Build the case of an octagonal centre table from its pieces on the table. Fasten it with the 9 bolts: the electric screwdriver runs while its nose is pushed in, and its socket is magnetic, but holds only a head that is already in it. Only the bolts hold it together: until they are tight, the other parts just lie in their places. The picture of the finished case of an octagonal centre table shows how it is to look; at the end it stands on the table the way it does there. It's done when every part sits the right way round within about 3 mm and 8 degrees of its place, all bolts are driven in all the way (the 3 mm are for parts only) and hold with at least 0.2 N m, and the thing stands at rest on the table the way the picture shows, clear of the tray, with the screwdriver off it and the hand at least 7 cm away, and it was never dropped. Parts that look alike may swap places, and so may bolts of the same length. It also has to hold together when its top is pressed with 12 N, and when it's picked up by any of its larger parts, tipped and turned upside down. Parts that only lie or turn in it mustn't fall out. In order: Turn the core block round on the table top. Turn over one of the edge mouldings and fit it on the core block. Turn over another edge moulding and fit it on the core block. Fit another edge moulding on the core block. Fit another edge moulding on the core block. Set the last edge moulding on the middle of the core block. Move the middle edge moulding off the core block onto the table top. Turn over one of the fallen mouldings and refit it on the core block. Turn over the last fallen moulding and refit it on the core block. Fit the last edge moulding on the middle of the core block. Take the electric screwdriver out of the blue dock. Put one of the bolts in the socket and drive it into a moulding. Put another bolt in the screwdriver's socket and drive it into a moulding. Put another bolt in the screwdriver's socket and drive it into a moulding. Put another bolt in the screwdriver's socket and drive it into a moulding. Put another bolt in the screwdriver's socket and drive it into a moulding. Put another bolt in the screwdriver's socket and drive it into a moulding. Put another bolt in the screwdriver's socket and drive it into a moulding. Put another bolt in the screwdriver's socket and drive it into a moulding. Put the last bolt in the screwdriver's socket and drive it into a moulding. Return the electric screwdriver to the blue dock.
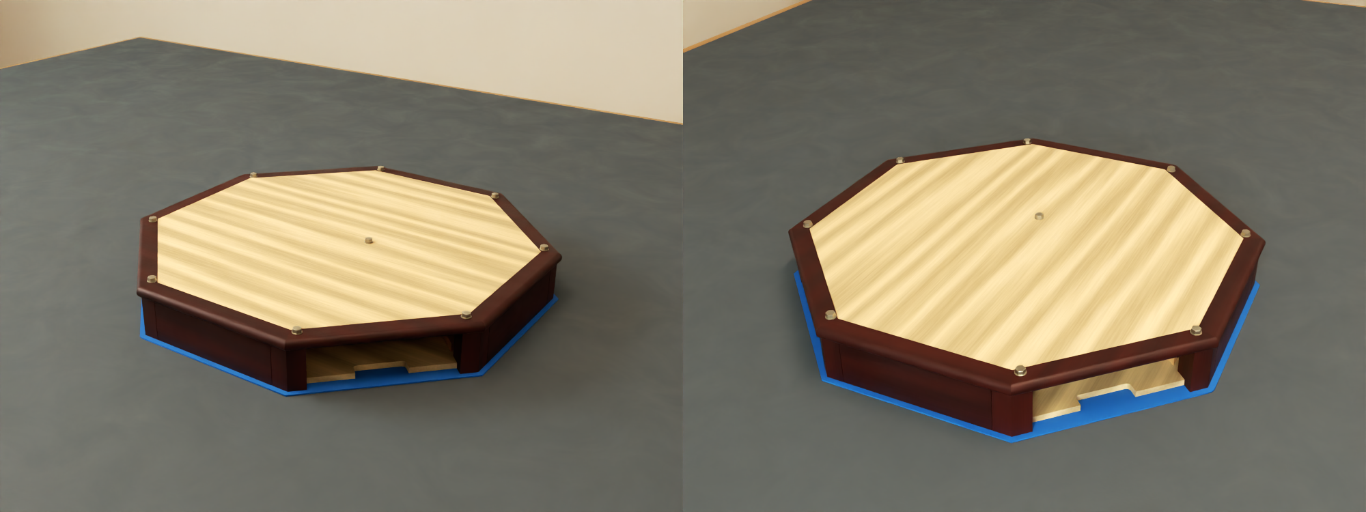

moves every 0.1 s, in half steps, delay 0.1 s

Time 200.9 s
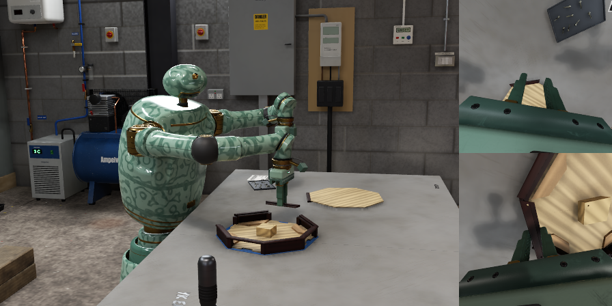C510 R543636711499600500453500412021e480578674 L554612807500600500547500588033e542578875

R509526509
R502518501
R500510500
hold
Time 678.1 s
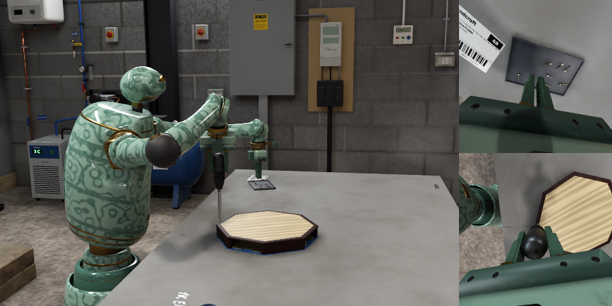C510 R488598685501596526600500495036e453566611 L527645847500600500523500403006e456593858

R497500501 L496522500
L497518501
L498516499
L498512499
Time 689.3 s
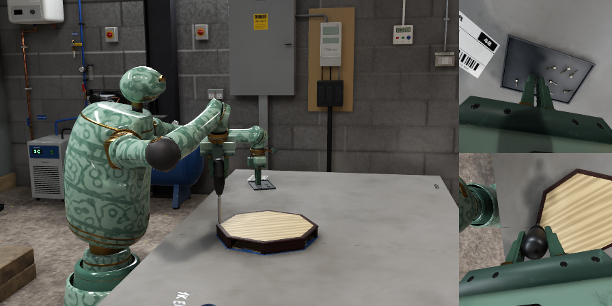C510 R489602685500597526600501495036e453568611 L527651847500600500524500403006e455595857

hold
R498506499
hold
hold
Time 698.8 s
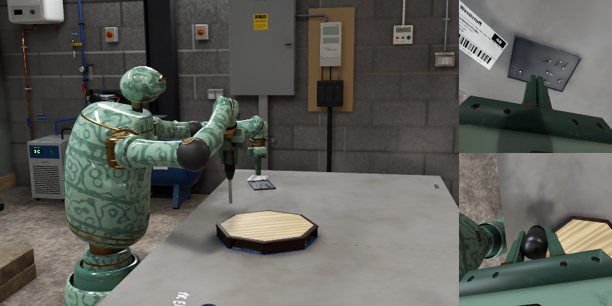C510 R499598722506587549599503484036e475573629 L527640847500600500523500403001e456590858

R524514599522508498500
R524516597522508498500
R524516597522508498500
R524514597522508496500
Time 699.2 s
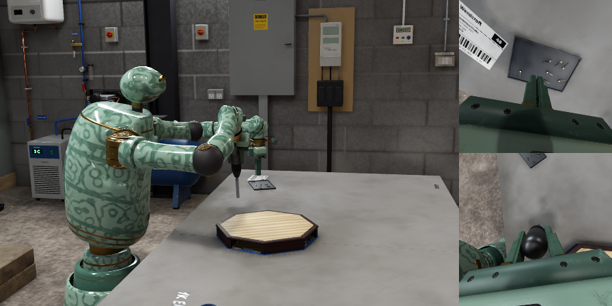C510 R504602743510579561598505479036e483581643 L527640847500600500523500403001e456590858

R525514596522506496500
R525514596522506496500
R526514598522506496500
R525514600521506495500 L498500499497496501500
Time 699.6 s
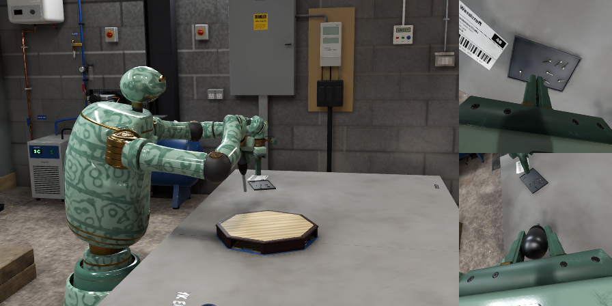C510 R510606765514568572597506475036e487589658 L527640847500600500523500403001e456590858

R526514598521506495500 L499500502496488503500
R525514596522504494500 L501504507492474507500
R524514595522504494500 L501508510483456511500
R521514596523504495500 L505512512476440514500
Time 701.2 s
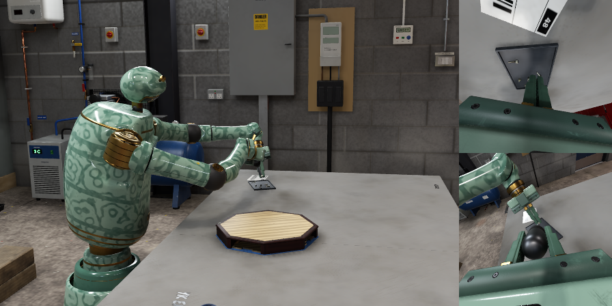C510 R523614814523536590596507473036e482606699 L532643849516585450597478494001e453593860

hold
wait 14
L497496496
L497496494
L495494493
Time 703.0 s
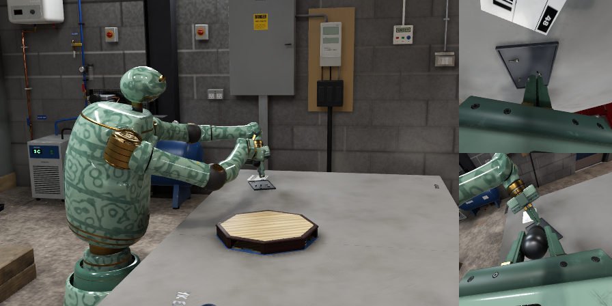C510 R523614814523536590596507473036e482606699 L532643849516585450597478494001e452593860

L492492489
L492490489
L496490491
L498492492
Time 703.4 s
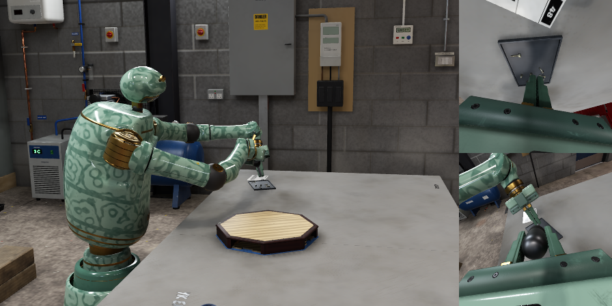C510 R523614814523536590596507473036e482606699 L531641847516585450597478494001e451593861

L497492489
L497492489
L496490486
L496490486
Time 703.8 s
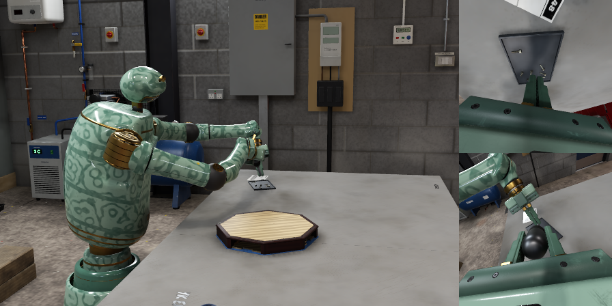C510 R523614813522537590596507473036e482606698 L530640845516586451598479494001e450592862

L497490489
L497490489
hold
L499492493
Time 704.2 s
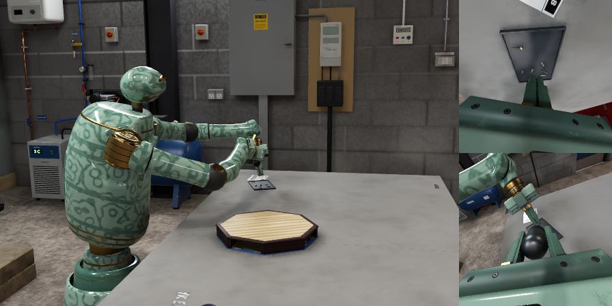C510 R523613813522536590596507474036e482606698 L530640844516586451598479494002e449592862

L499494493
L501496494
L501498498
L500498500
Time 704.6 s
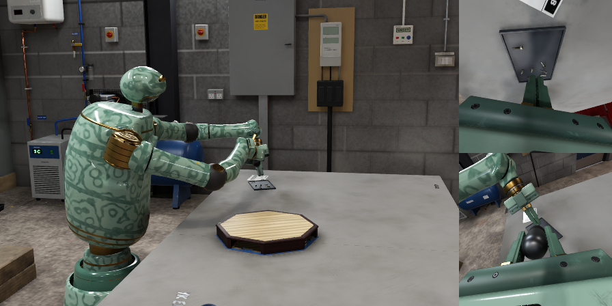C510 R523613813523537590596507473036e482605698 L530640845516586451598479494001e450592862

L500498500
L500498500
hold
hold
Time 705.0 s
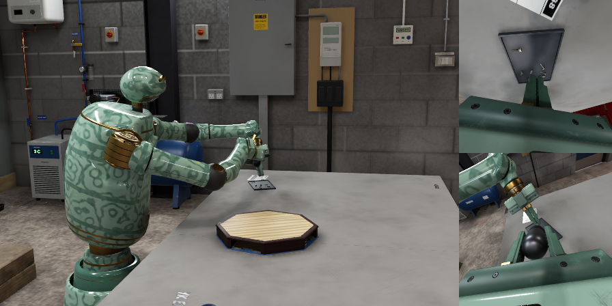C510 R523614814523536590596507473036e482606699 L530640845516585450597479494001e450592862

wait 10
L500498496500500500515
L500498496500500500513
hold
L497498501
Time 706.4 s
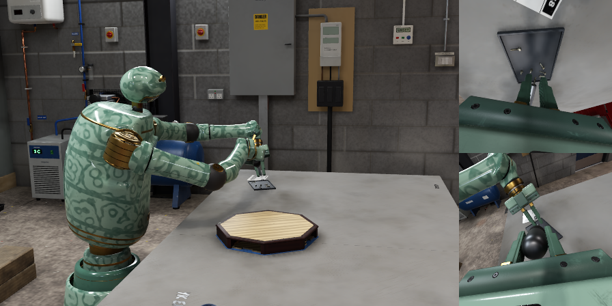C510 R523614814523536590596507473036e482606699 L531640845516585450598479494014e450592862

L496496503
L496490507
R498492495 L498484512502498501500
R499484488 L498478520504494502500
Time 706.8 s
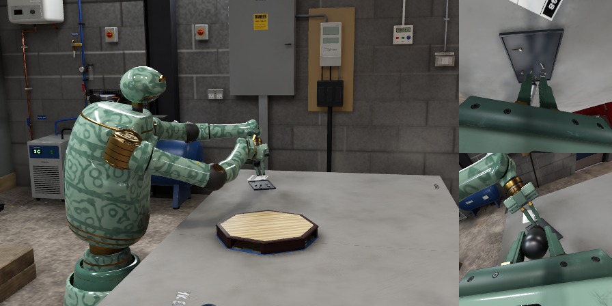C510 R523614814523537590596507473036e482606699 L530639846516586451598479495014e450592862

R503472479 L501478519512482504500
R503456465 L505482512522466510500
R503446452 L509490500529452518500
R505438441499500502500 L512498491534440525500
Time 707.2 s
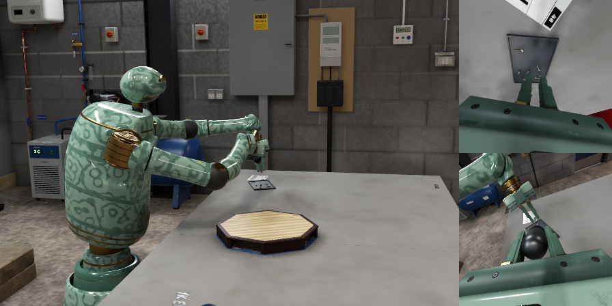C510 R524606807523537590596507473036e485603692 L531635849518593467598487515014e450588863

R505444432494502503500 L512504486535436528500
R505454423489504503500 L510510485530438528500
R506470414485504506500 L507514488523450524500
R507486408479504509500e512454431 L505520487516466518500e539470471
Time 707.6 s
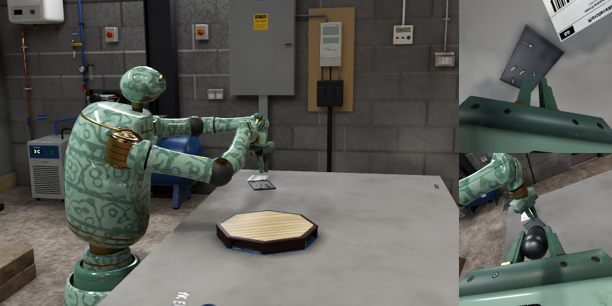C510 R526597790524545586595508470036e489596679 L534638846506600494584498555014e459585857

R506492405475506512500 L500520491510480510494e525458479
R506494405475506512500 L498514499
R504494404475506509500 L496510500500498500500
R505498403475506509500
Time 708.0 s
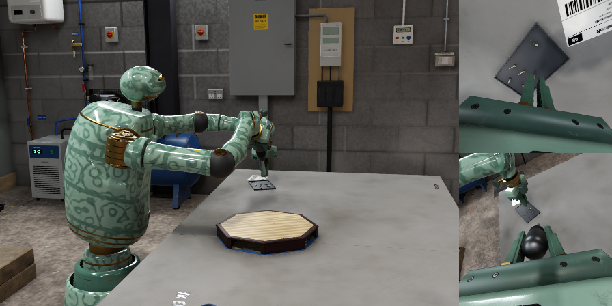C510 R527596769523562575593509464036e489585665 L534642845501600499578500562007e462580854

R508496402476506510500 L500500500
R506496401478504511500
R506494401478504511500
R507494404477504508500
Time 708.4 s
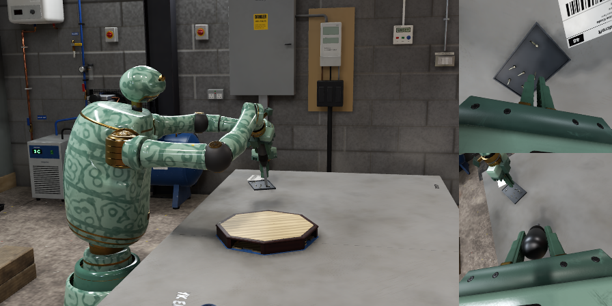C510 R529595745519577560591510459036e487578653 L534642845501600499578500562007e462580854

R508492402477504508500
R508490402480504507500
R508490402480504507500
R506492401480502507500
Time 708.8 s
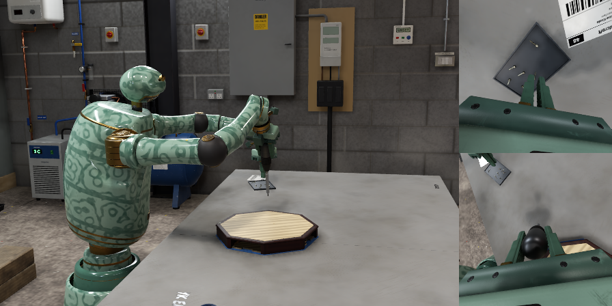C510 R531594724516587547589508455036e483572644 L534642845501600499578500562007e462580854

R504492400481502506500
R503492402482502504500
R503492402482502504500
R505490403482500504500
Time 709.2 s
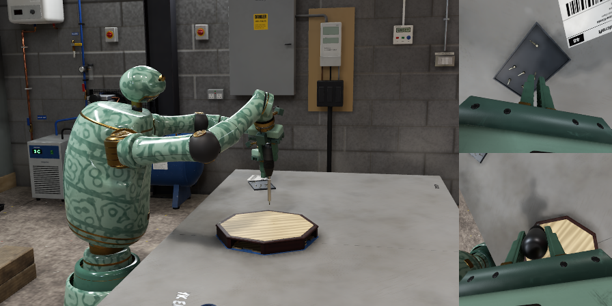C510 R532593706513592536588505454036e478567635 L534642845501600499578500562007e462580854

R507492404483500502500
R506496410486500501500
R504500425488500501500
R502508446490500501500
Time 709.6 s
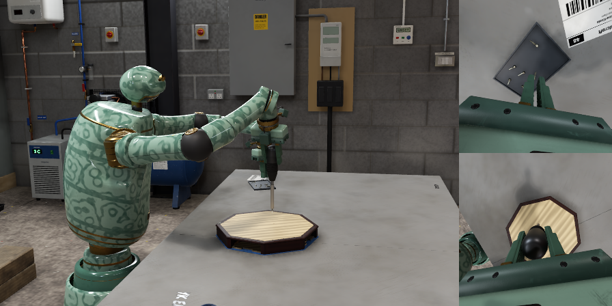C510 R533593687512596526589502454036e474566629 L534642845501600499578500562007e462580854

R501514469493500501500
R502514488
R499508497
R498502499
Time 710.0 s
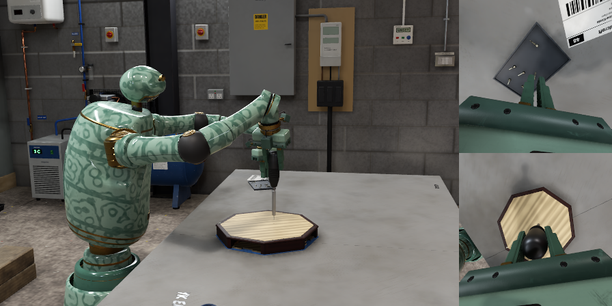C510 R534596683512597523589501454036e473567628 L534642845501600499578500562007e462580854

hold
hold
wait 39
R498498499 L498502499
R496504498 L500508500
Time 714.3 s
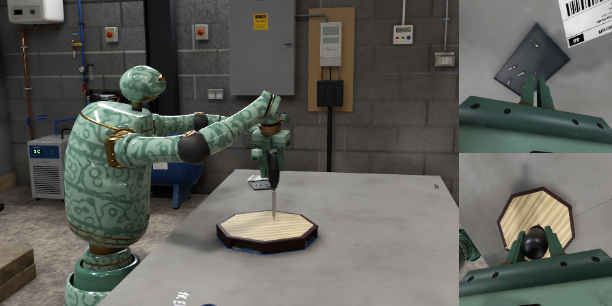C510 R534596683512597523589500454036e473567628 L534643845501600499578500562007e462580854

R497506496 L500516500
R499506497 L500522500
R498502499 L500522500
L500518500
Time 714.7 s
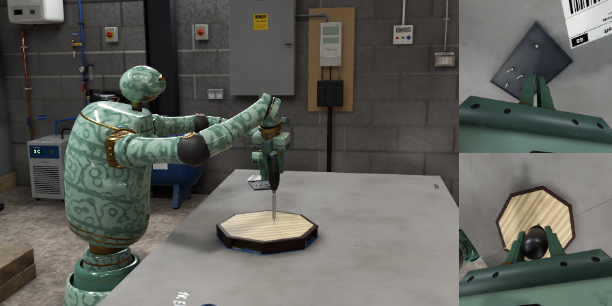C510 R534598682512597523589500454036e473568627 L535647845501600499578500562007e463582853

L498514499
L499510497
L499508497
L498506499
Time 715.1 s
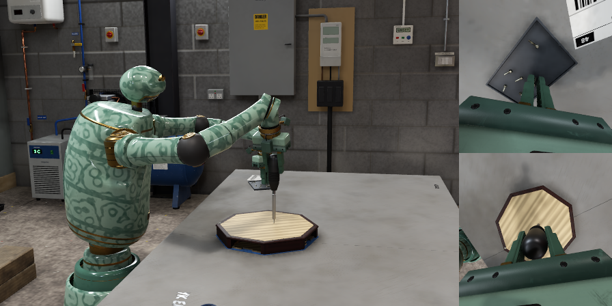C510 R534598682512597523589500454036e472568627 L535650845501600499578500562007e463584853

L497504501
hold
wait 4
R498500499
hold
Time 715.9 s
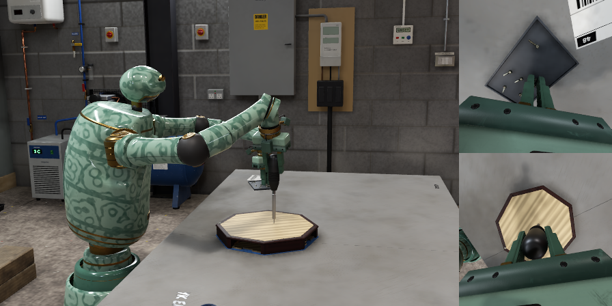C510 R534598682512597523589500454036e472569627 L535651845501600499578500562007e463584853

R500500500
R500500500
R498500499
R498500499
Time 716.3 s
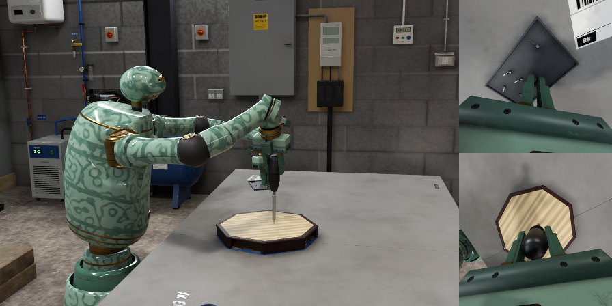C510 R534599682512596524589501453036e472569627 L535651845501600499578500562007e463584853

R498500499
R500500500
R500502500
R497502501
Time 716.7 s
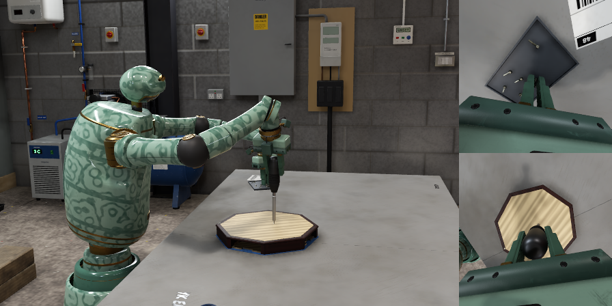C510 R534600682511597524589501454036e472569627 L535651845501600499578500562007e463584853

R497502501499500497500
R498502499
R498504499
R500504500
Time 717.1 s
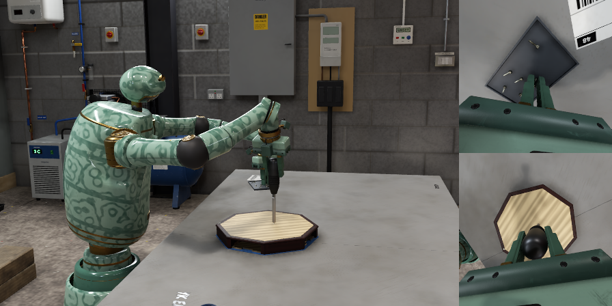C510 R533601682512596524589500453036e472570627 L535651845501600499578500562007e463584853

hold
hold
R500498500 L500500500
hold
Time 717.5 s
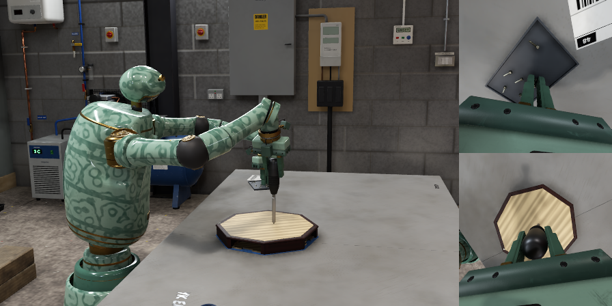C510 R533601682512596524589500454036e472570627 L535651845501600499578500562007e463584853

R500498500
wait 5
R500500500
R500504500
R500506500
R500508500
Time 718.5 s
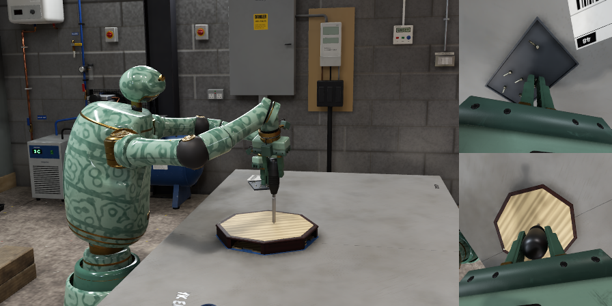C510 R533601682512596524589501454036e472570627 L535651845501600499578500562007e463584852

hold
R501508498
hold
R501508498
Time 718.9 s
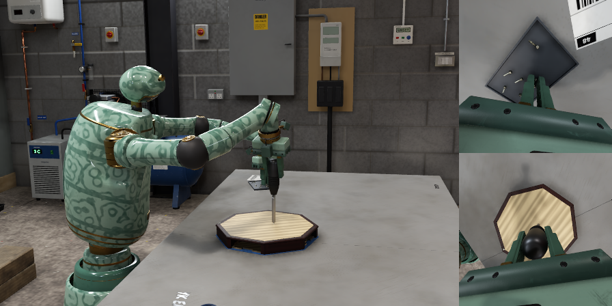C510 R533602682512596524589501454036e472571627 L535651845501600499578500562007e463584852

hold
hold
hold
hold
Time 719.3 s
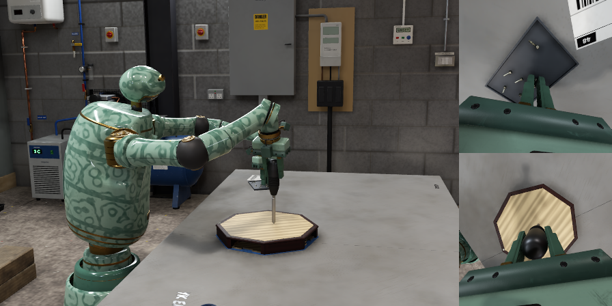C510 R533602682512596524589501454036e472571627 L535651845501600499578500562007e463584852

hold
R500508500
hold
R501508498
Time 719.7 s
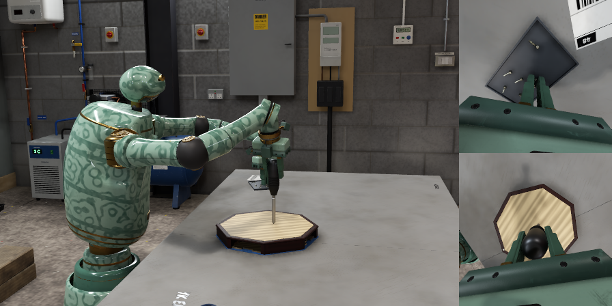C510 R533602682512596523589500454036e472571627 L535651845501600499578500562007e463584853

R501508498
R501510498
hold
hold
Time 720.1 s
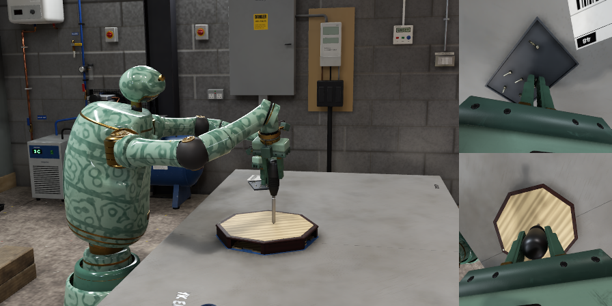C510 R533603682512596524589500454036e472571627 L535651845501600499578500562007e463584853

hold
R501510498
hold
R500510500
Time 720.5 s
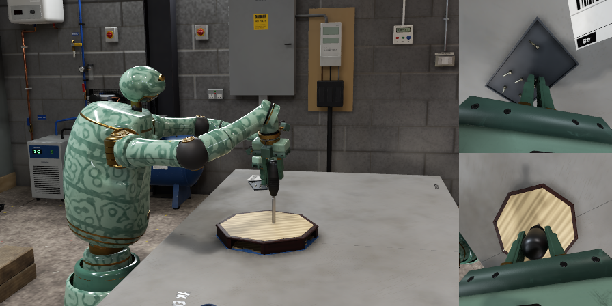C510 R533603682512596524589500454036e472571626 L535651845501600499578500562007e463584853

hold
R501510498
R501510498
hold
